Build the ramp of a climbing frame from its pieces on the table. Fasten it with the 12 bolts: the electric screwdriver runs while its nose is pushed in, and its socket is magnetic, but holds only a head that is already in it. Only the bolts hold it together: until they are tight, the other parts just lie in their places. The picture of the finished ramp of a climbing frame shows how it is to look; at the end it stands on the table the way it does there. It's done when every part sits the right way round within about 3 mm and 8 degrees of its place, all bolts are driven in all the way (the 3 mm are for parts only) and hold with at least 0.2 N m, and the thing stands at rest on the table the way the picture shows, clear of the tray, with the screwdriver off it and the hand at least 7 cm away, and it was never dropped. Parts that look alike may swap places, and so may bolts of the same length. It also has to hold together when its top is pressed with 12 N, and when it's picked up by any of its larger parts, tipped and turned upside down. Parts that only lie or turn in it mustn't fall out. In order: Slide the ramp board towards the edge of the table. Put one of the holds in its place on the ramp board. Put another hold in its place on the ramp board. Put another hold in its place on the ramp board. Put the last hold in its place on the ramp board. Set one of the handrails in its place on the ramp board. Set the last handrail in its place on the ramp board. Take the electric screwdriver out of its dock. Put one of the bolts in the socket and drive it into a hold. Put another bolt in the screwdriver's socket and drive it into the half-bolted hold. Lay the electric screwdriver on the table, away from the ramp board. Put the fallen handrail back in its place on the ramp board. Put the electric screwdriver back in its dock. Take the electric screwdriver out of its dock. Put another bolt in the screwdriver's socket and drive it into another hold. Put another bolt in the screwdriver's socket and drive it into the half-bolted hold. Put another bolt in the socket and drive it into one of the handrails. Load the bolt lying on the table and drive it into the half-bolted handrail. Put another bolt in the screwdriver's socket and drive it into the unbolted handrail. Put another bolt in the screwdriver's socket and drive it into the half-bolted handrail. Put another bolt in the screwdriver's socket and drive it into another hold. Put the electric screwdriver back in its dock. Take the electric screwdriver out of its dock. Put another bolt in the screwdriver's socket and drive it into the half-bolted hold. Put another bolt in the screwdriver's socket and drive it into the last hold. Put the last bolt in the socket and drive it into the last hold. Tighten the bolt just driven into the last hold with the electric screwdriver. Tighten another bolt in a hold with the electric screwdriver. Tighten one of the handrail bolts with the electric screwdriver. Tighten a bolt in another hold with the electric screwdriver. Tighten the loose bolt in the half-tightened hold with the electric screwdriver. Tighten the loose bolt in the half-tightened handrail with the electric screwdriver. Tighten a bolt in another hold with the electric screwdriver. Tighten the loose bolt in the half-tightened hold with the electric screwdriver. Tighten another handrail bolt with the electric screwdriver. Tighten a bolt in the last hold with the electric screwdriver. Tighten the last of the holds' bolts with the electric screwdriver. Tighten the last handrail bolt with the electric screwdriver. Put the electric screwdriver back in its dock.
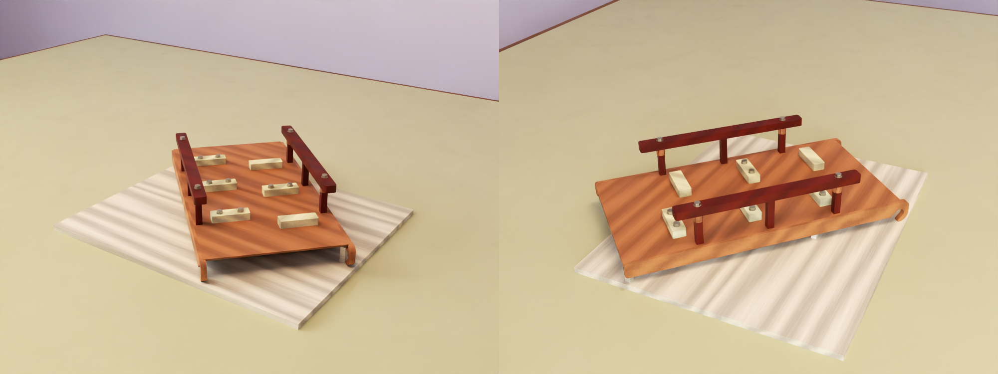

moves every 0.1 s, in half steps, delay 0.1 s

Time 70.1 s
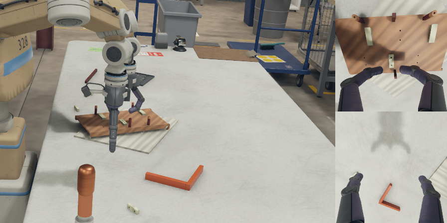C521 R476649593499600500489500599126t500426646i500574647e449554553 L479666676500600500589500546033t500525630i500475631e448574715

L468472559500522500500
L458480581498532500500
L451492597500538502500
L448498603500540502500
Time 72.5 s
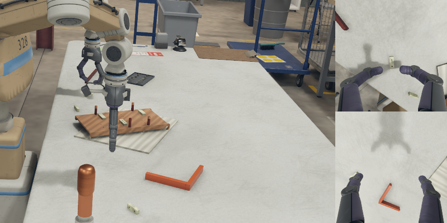C521 R476649593499600500489500599126t500426646i500574647e449554553 L441670757500600500580500440034t500526630i500475631e409573790

hold
hold
hold
L498498498
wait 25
L498498498t500498500i500501500
L497502496t500496499i500504498
L495512495t500495498i500507497e508516499
Re500504502 L492528489500498500500t500495498i500508497
L490540488
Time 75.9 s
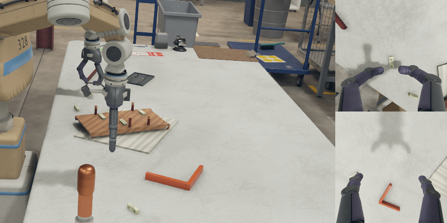C521 R476649593499600500489500599126t500426646i500574647e450554553 L441671756500600500580500440027t500522629i500479629e410574790

L490542490t500497500i500504499
L497528493t500497500i500503500
L495526497t500502502i500496503
L498522498e506522497
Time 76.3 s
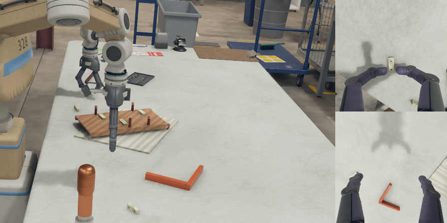C521 R476649593499600500489500599126t500426646i500574647e449555552 L440679754499600500581500441016t500518628i500485627e412580790

L498514500
L498506500
hold
hold
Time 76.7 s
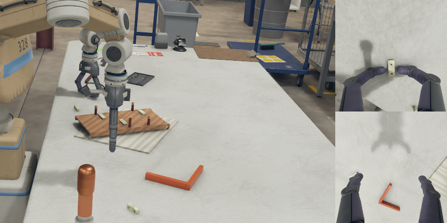C521 R476649593499600500489500599126t500426646i500574647e449555552 L440683754500600500581500441023t500520629i500481630e412583790

hold
Lt500501501i500499501
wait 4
Lt500501501i500498501
Lt500499500i500501500
Lt500497499i500504499
L500500500t500495498i500507497
Li500507497
L498500500t500497499i500506498
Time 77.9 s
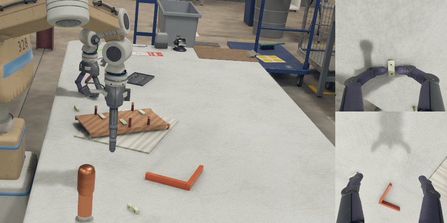C521 R476649593499600500489500599126t500426646i500574647e449555552 L440683754500600500581500441017t500518629i500484629e412583789

Lt500497500
Li500503500
Lt500497500i500503500
Lt500497499i500504499
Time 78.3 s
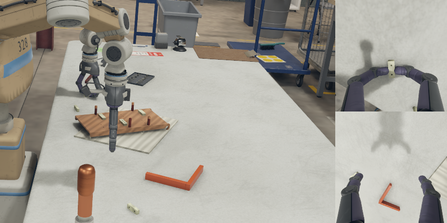C521 R476649593499600500489500599126t500426646i500574647e449555552 L440683754500600500581500441010t500514628i500488628e412583790

L498500498t500496500i500505499
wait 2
L498502500t500496499i500506498
hold
L498500500
L498496500
L498494500
L498490498i500506497
L498480498
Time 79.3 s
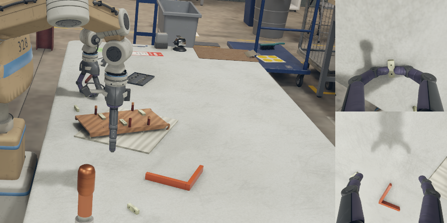C521 R476649593499600500489500599126t500426646i500574647e449555552 L440683754500600500581500441008t500513629i500488629e412583790

L498464498i500507497
L498446498t500496498
L498428500
L498418498
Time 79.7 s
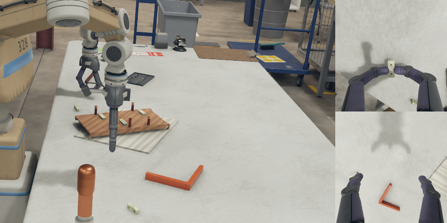C521 R476649593499600500489500599126t500426646i500574647e449555552 L440676754500600500581500441008t500513629i500488629e410580790

L498416498e492456500
L498430498
L500454498
L498478498
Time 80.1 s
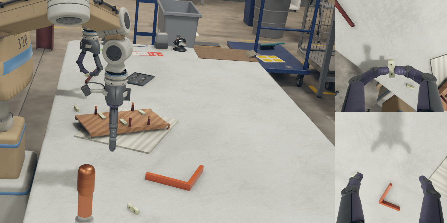C521 R476648593499600500489500599126t500426646i500574647e450554553 L440660754501600500581499441008t500513629i500489629e406572791

L500486498
Li500507496
hold
hold
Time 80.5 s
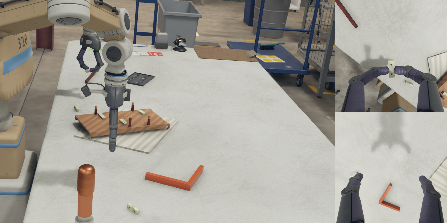C521 R476649593499600500489500599126t500426646i500574647e450554553 L440657754500600500581500441008t500513629i500489629e406571791

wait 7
L499498496502498500500
L504498489500494500500e515490491
L514498475500488500500
L526496456500478500500e551482468
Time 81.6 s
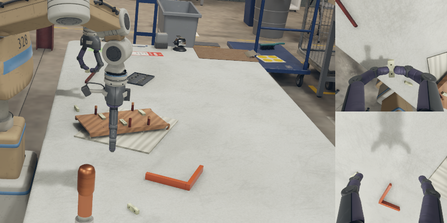C521 R476649593499600500489500599126t500426646i500574647e450554553 L440658753500600500582500443008t500513629i500489629e408570791

L536498434500466500500
L545500416500458498500
L550502407500454498500t500496499
L553500404500450500500
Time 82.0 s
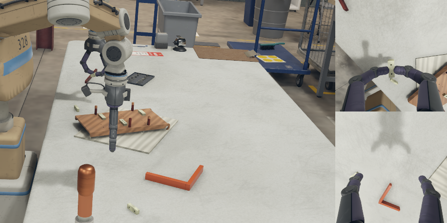C521 R476649593499600500489500599126t500426646i500574647e449554553 L447658741500600500592500461008t500513629i500489629e420567782

L555500406500450500500
L556502408500452498500e567498412
L556502408498452498500e557488406
L558500408498450498500
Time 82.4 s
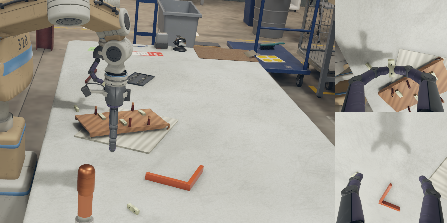C521 R476649593499600500489500599126t500426646i500574647e449554553 L459659722499600501600501495008t500513630i500489629e436567764

L558502408500450498500
L554504410500452498500
L548506420500458498500
L537512436500466498500
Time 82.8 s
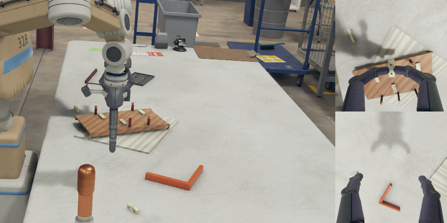C521 R476649593499600500489500599126t500426646i500574647e450554553 L471660703499600500595501530008t500513630i500489629e445568744

L521522459500478498500
L509528482500490498500
L502534498500496498500
L500536502
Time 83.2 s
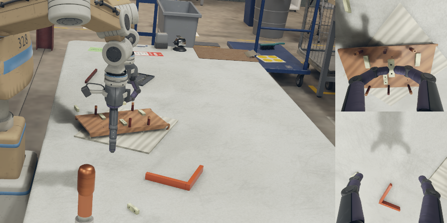C521 R476649593499600500489500599126t500426646i500574647e450554553 L477664693499600500589501546008t500513630i500489629e448573733

L498530502
L498520500
L498510500
L498504500
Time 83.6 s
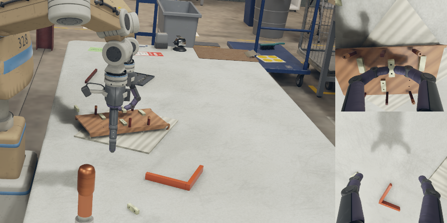C521 R476649593499600500489500599126t500426646i500574647e450554553 L477670693499600500588500547008t500513630i500489629e449577732

Lt500495497
hold
hold
Lt500496498
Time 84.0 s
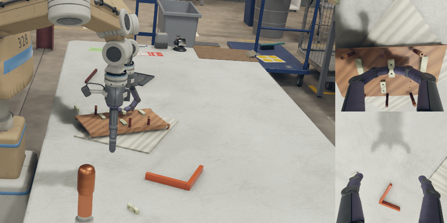C521 R476649593499600500489500599126t500426646i500574647e450554553 L477672693500600500589500546008t500513630i500489629e449578732

hold
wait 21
L496502503
L496508503
L496512503
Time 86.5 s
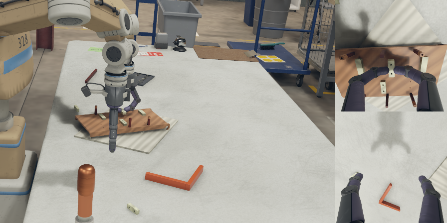C521 R476649593499600500489500599126t500426646i500574647e450554553 L477672693500600500589500546008t500513630i500489629e449578732

L496512503
L498508502
L498504502
L498500500
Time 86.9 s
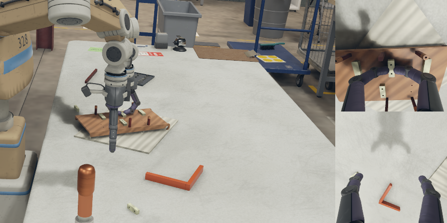C521 R476649593499600500489500599126t500426646i500574647e450554553 L477675693500600500589500546008t500513630i500489629e449580731

hold
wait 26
Lt500498499i500504498
Lt500499500i500501500
Lt500502500i500498500
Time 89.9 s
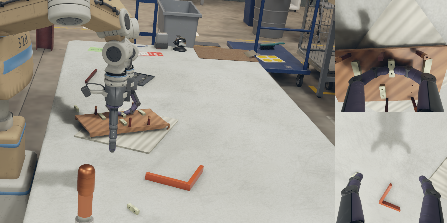C521 R476649593499600500489500599126t500426646i500574647e450554553 L477675693500600500589500546008t500513630i500489629e449580731

Lt500503500i500497500
hold
hold
Lt500503500i500497500
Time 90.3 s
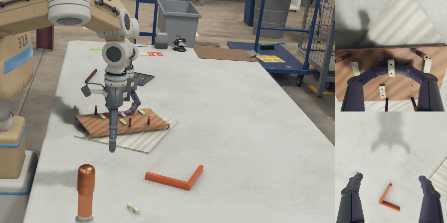C521 R476649593499600500489500599126t500426646i500574647e450554553 L477675693500600500589500546013t500516630i500486630e449580731

Li500496501
hold
hold
Lt500503500i500497500
Li500497500
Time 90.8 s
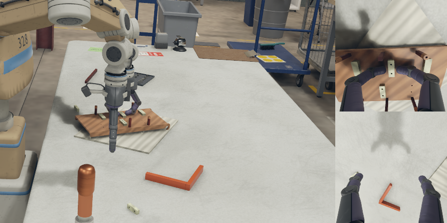C521 R476649593499600500489500599126t500426646i500574647e450554553 L477675693500600500589500546020t500519630i500482630e449580731

hold
hold
L496496503t500501500i500498500
L496490503
L498484502t500502500i500498500
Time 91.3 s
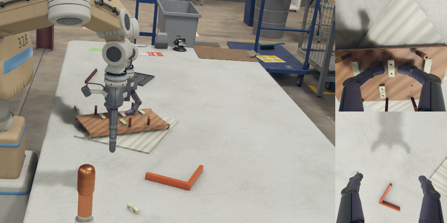C521 R476649593499600500489500599126t500426646i500574647e450554553 L477675693500600500589500546026t500521630i500479630e449580731

L498476502
L498472502
L498466500
L496468501e500476498
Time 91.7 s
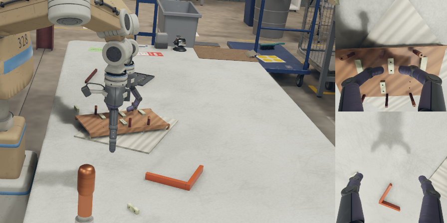C521 R476649593499600500489500599126t500426646i500574647e450554553 L477671693500600500589500546029t500523630i500477631e449577732

L496476503
L498486502
L498492502
hold
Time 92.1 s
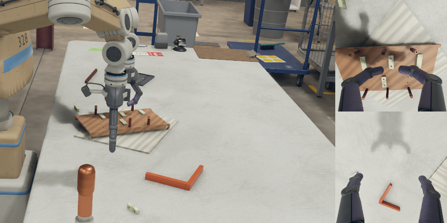C521 R476649593499600500489500599126t500426646i500574647e450553553 L477667693500600500589500546030t500523630i500477631e448574732

hold
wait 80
Rt500510500i500490500 L496496503
R500498498500502500500t500512500i500488500 L496494503
R504500489500510500500t500511500i500489500 L495484505
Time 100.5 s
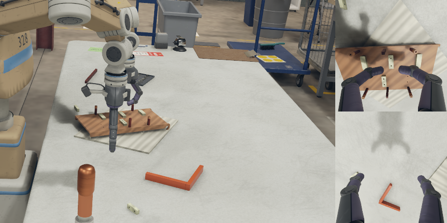C521 R476649593499600500489500599120t500431647i500568647e450553553 L477666693500600500589500546030t500523630i500477631e448573732

R511504471500522500500t500508499i500490499 L494472511
R519510452500536500500t500506500i500489500e494530471 L487462529
R530516431500550500500t500505500i500489500 L479460553e485464552
R535520416500560498500t500506500i500488500 L471464573e478458567
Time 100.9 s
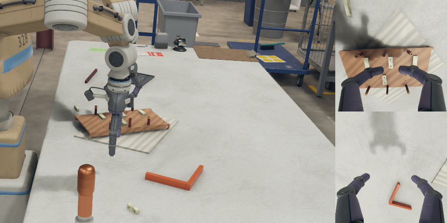C521 R479651585499600501509499600095t500442646i500554647e449556549 L476661697500600500589500546030t500523630i500477631e447570736

R539520407498566498500t500507500i500489496 L467470584
R543522404498570498500t500508500i500489492 L465472592
R544526408498568498500t500508500i500487485 L465478594
R540526413500564498500t500508497i500489487 L463474595
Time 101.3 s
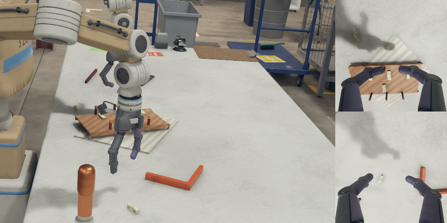C521 R488656566499600501553500585071t500451646i500539641e446562542 L470655714500600500589500546030t500523630i500477631e442563752

R532528431500552498500t500508494i500490492e507538497 L464476590
R521532451498536498500t500508490i500497497 L469478583
R511538471498522498500t500512487i500495499 L475484570
R504540489t500510490 L481490550
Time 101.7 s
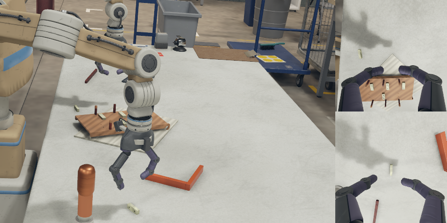C521 R494663553499600501578500563049t500462638i500528631e446569540 L463650732500600500589500546030t500523630i500477631e432560768

R500530498t500508494i500497500 L489492529
R498518500500500498500t500505498
R498508500t500497504i500495498 L496496503
R500502500t500502502i500487495
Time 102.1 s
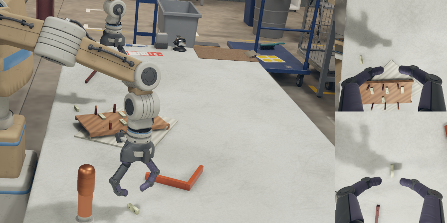C521 R495669552499600500579500561036t500473630i500525630e448574541 L462650737500600500589500546030t500523630i500477631e428560774

Rt500503499i500501501
Rt500504497
Ri500507503
hold
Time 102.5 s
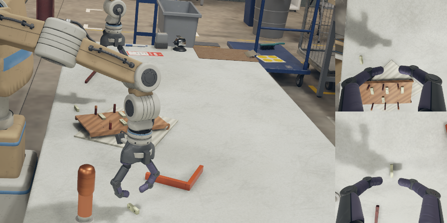C521 R495670552500600500579500561032t500474630i500523630e448574541 L462649737500600500589500546030t500523630i500477631e428560773

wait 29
R496498503
R496504501
R496512499500496500500
R493528497500492500500
